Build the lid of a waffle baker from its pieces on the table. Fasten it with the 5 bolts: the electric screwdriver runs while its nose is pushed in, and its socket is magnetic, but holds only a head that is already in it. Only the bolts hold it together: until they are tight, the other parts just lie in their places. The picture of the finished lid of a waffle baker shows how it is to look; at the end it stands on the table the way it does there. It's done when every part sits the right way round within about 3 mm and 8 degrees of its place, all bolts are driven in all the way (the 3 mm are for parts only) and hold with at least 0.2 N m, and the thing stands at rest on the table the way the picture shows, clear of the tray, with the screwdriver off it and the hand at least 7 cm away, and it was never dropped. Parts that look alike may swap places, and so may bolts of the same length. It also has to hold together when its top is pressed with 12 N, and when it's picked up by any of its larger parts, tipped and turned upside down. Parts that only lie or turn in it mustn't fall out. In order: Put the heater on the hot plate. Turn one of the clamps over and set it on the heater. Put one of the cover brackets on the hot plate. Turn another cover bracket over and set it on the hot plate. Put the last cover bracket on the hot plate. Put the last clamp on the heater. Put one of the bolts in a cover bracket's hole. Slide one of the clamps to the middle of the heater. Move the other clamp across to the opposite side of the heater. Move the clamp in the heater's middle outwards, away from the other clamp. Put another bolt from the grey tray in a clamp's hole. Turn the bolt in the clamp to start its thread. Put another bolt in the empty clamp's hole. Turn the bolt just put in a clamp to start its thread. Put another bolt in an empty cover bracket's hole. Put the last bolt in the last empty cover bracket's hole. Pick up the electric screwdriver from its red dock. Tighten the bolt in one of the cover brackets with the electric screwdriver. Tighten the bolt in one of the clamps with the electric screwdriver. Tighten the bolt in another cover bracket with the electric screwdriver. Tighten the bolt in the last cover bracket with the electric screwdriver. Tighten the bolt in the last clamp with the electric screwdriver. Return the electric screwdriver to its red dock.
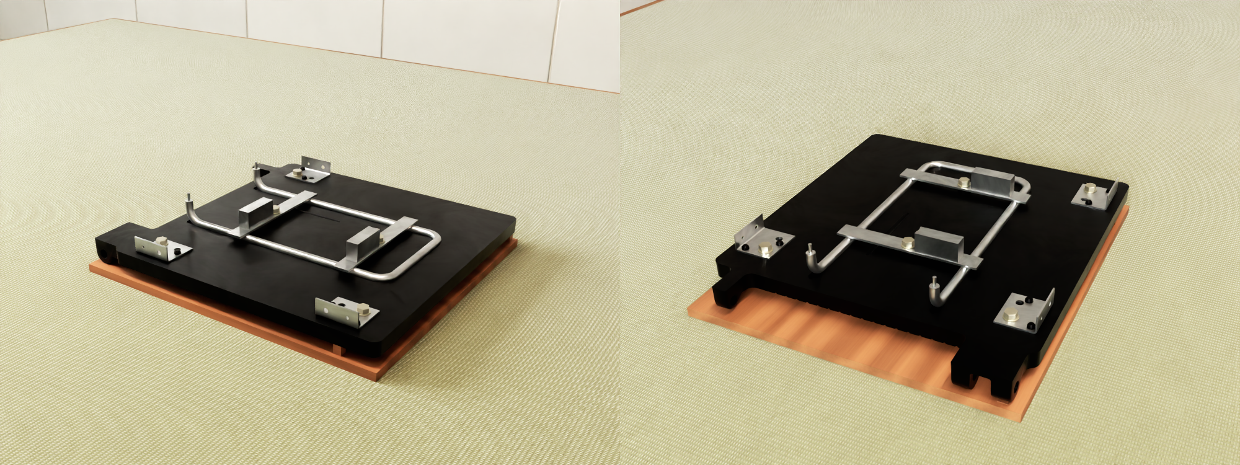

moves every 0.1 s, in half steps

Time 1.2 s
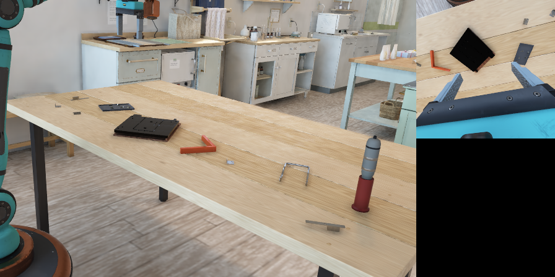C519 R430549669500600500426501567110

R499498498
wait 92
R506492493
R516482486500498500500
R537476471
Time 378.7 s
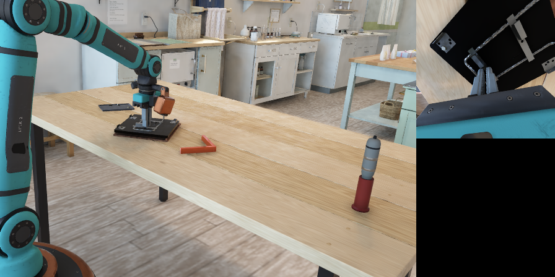C519 R452630642500600500558500581006

R500500500
R500500500500500500508
hold
hold
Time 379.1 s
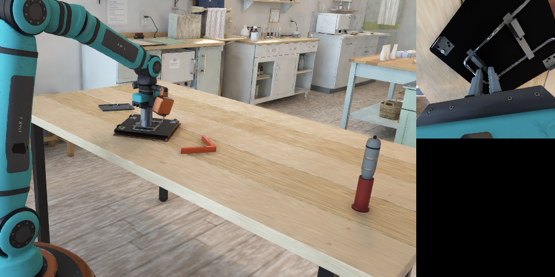C519 R452630642500600500560500580014

hold
R501498498500482500500
R502498501500446500500
R501498504500410500500
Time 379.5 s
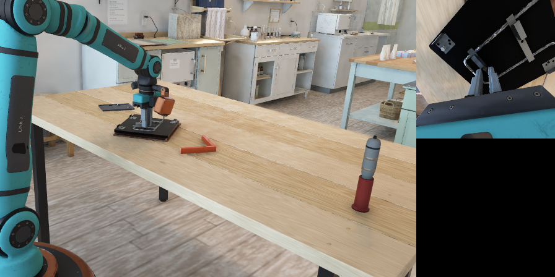C519 R452630642500600500551500586014

R500496506500392500500
R500496506500386500500
R501496504500386500500
R499498504500404500500
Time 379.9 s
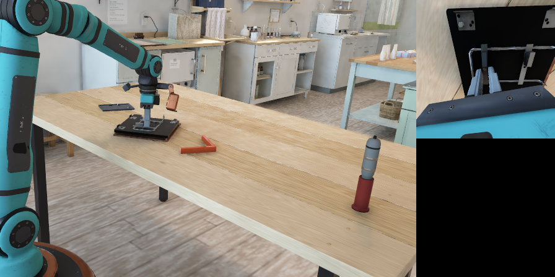C519 R453630644500600499486501599014

R498498501500440500500
R498498499502476501493
hold
hold
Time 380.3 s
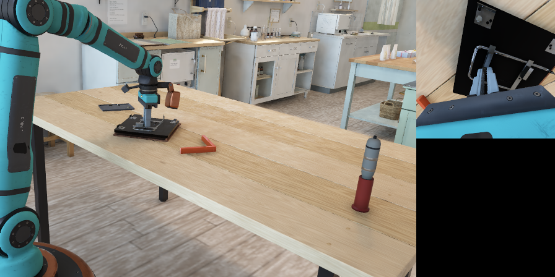C519 R452630644500600500460500592008

R501496498501500498497
hold
hold
hold
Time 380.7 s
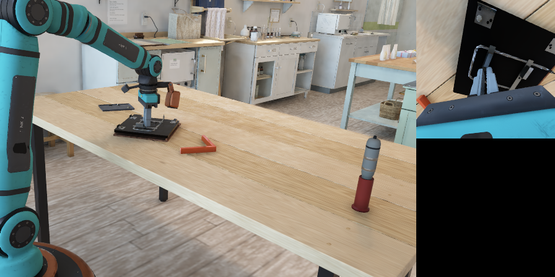C519 R453630644501600500460500592007

hold
R499498498
hold
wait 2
R499500498500512500500
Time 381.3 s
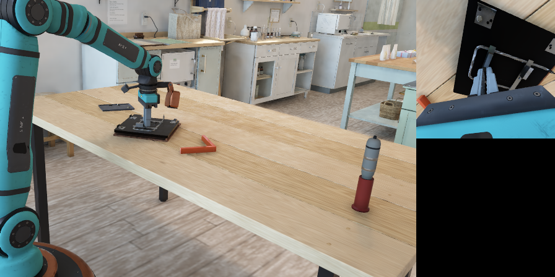C519 R453630644501600500460500592007

R499500496500546500500
R500502492500582500500
R500500492500606500500
R498500491500614500500
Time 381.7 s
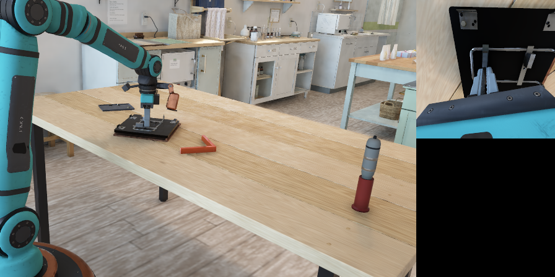C519 R453630643501600500499500600007

R496500491500616500500
R496500493500604500500
R497500495500568500500
hold
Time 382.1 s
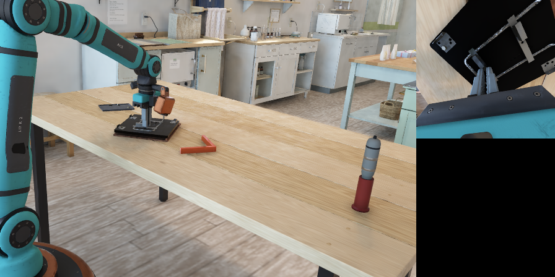C519 R452630642501600500557500582007

R501500498
R501500498499500502507
hold
R501500498500500500500
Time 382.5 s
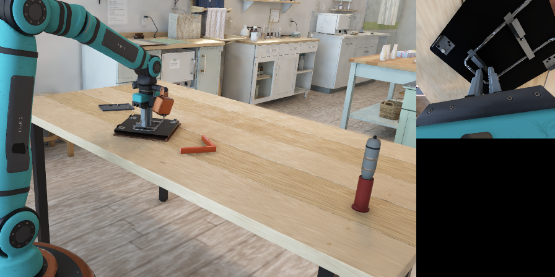C519 R452630642500600500560500580014

hold
R500496500500488500500
R501496502500454500500
R503496505500418500500
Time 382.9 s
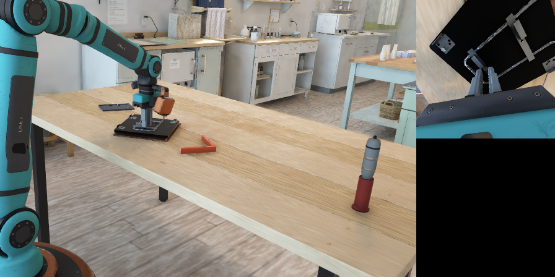C519 R452630642500600500557500582014

R500496506500394500500
R498496506500388500500
R498498506500386500500
R499498504502398501500
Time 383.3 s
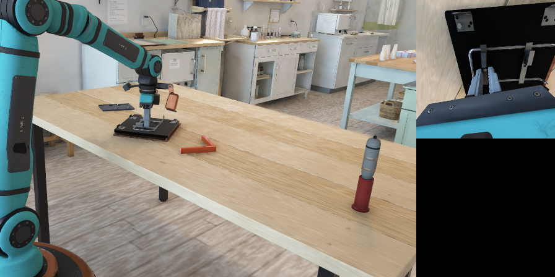C519 R453630644500600499489501599014

R498498501502432501500
R498498499502468501493
hold
R500498500500500500497
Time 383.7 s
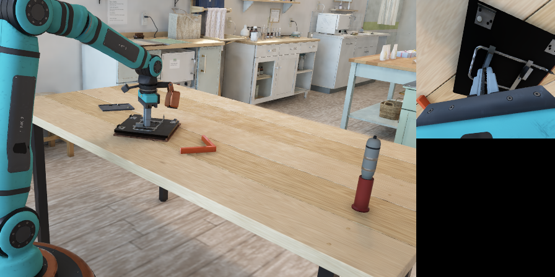C519 R452630644500600500460500592007

hold
hold
R499500498
hold
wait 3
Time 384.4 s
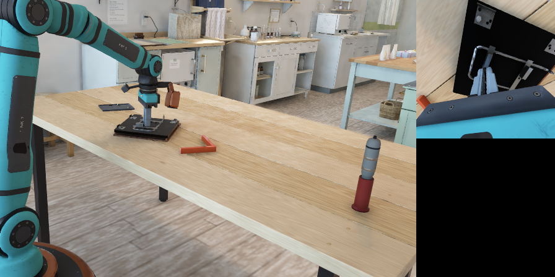C519 R452630644500600500460500592006

R499500498500506500500
R499502496500540500500
R500502494500576500500
R500504492500604500500
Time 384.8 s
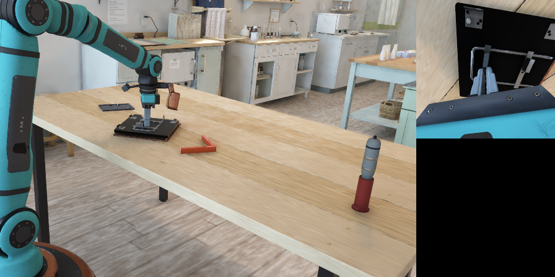C519 R453630644500600500487500599006

R498504491500612500500
R498502491500616500500
R496502491498610499500
R498502493498576499500
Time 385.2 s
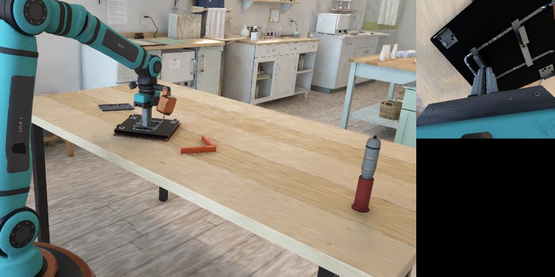C519 R452630642500600500552500586006

R497502497500538500500
R498502499500512500500
R498502499500502500508
hold
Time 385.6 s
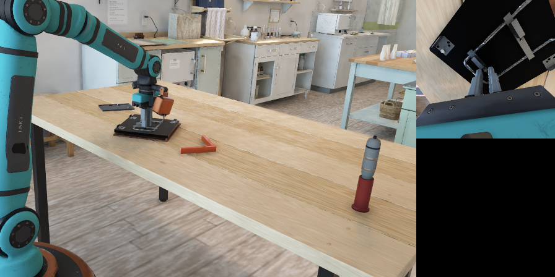C519 R452630642500600500560500580014

R500500500500500500500
R501496498
R501496498500494500500
R500496500500462500500
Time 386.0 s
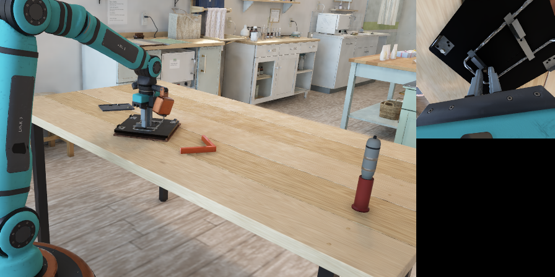C519 R452630642500600499558500582014

R501496502500424500500
R501496504500398500500
R500498506500388500500
R500498506500386500500
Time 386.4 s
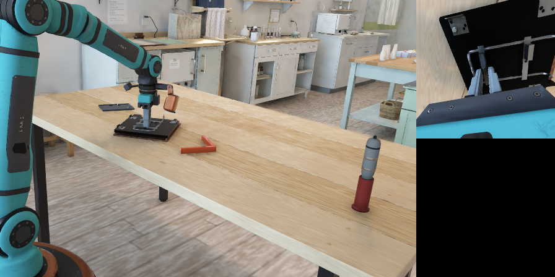C519 R453630644500600499502501600014

R499498504500392500500
R499498502502424501500
R498498499502462501492
hold
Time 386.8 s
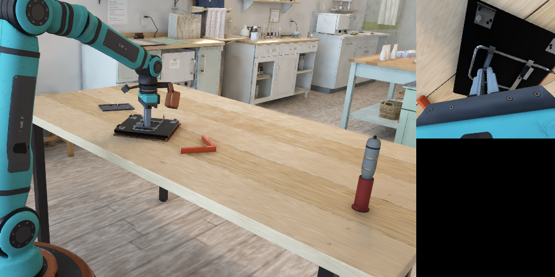C519 R452630644500600500460500592008

hold
hold
R499498498500500500497
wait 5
R499498498500502500500
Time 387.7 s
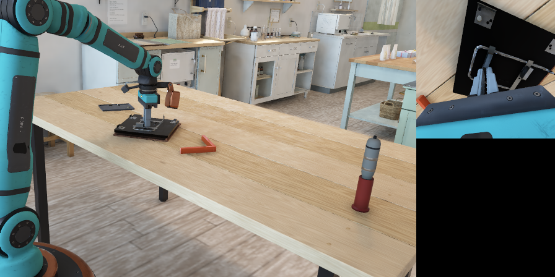C519 R452630644501600500460500592007

R499500496500528500500
R500502494500566500500
R500502492499598502500
R498502491499612502500
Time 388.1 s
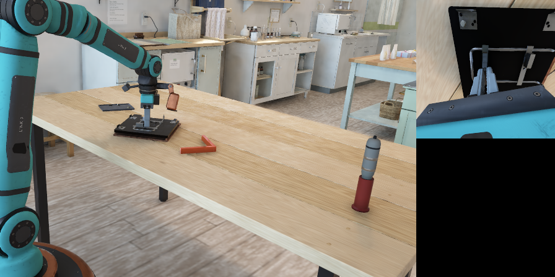C519 R453630644500600500499500600007

R498498491498614501500
R496494491498614499500
R496492493498588499500
R497492495500550500500
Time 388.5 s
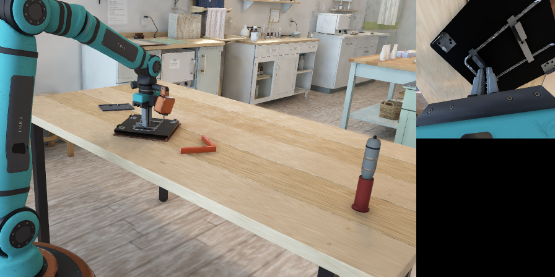C519 R452630642500600500557500582007

hold
hold
hold
hold
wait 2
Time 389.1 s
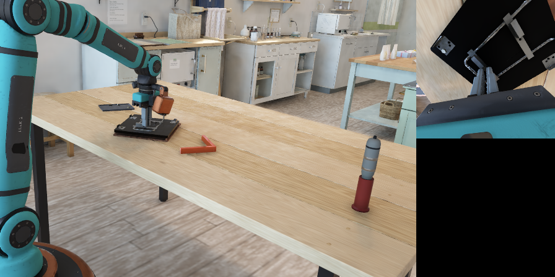C519 R452629642500600500560500580007

R500500500500478500500
R501504502500442500500
R501504502500428500500
R502504501500450500500
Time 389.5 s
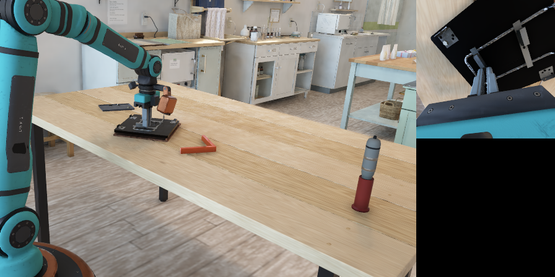C519 R453630643500600499538501593007

R499500498500500500500
R497502495500554500500
R497500495500570500500
R497500495500552500500
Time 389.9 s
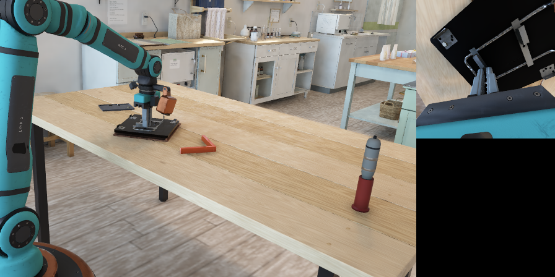C519 R452630643500600499546500589007

R499500498500524500500
hold
R499500498500502500507
hold
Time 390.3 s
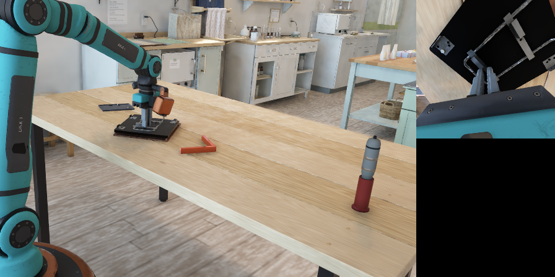C519 R452630642500600499560500580009

hold
R500496500
R500496500500480500500
R501494502500442500500
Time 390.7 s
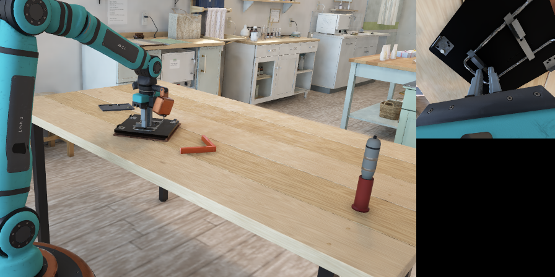C519 R452630642500600499559501580014

R501494504500408500500
R501494504500392500500
R500496506502388501500
R498498506502386501500
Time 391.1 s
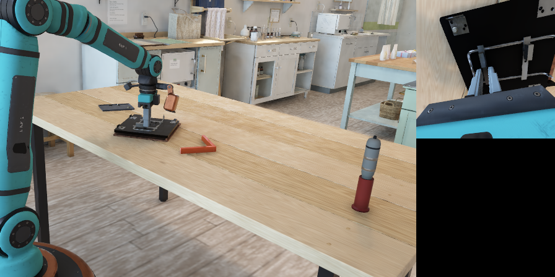C519 R453630644500600499502501600014

R499498504502406501500
R499498502501444498500
R500498500501478498493
hold
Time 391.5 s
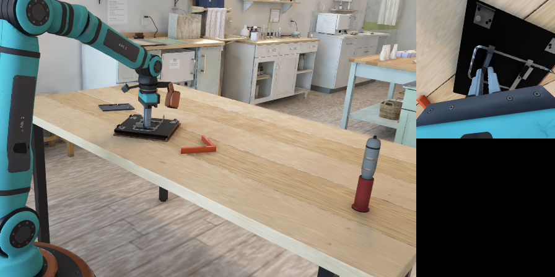C519 R452630645501600500460501592007

R499498498500500500497
hold
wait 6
R499498496500512500500
R500500494500546500500
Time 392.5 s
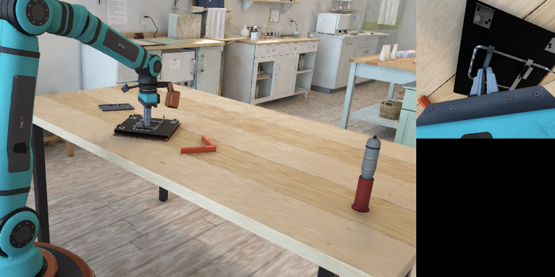C519 R453630644501600500464501593007

R501500490500582500500
R501500490500606500500
R499500489500614500500
R496500491500616500500
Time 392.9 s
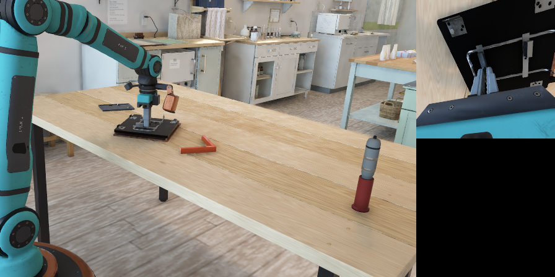C519 R453630643501600500516500599007

R496500491500604500500
R498500493499568502500
hold
hold
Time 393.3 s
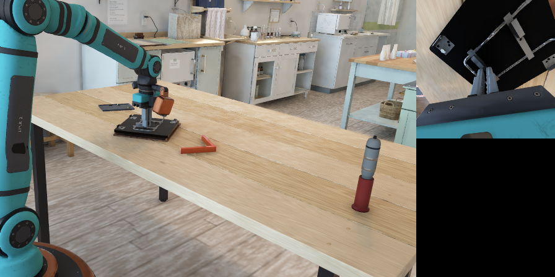C519 R452630642500600500560500580007

R499498498498500499507
hold
R499498498500500500500
hold
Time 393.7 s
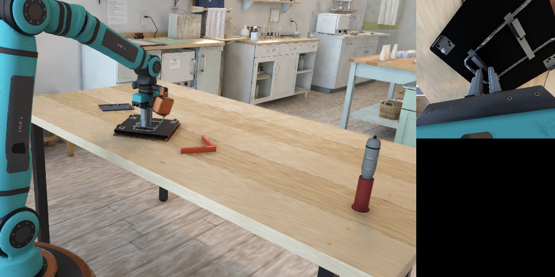C519 R452630642500600500560500580014

R500498500500488500500
R501498502500454500500
R503498505500418500500
R503498505500394500500
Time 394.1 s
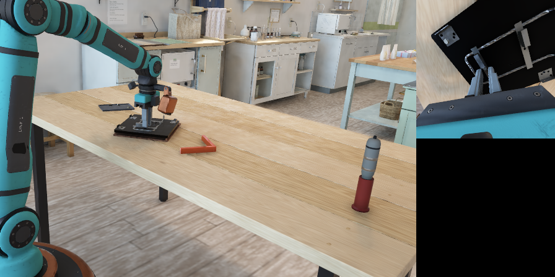C519 R453630643500600500532500595014

R501496504500388500500
R499496504500386500500
R497496503500398500500
R498498501502432501500
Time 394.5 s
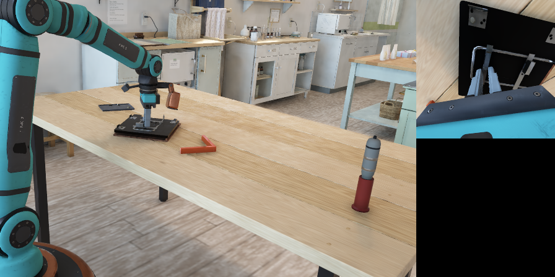C519 R453630644500600499467501595014

R498498499502468501493
hold
R499498498500500500497
hold
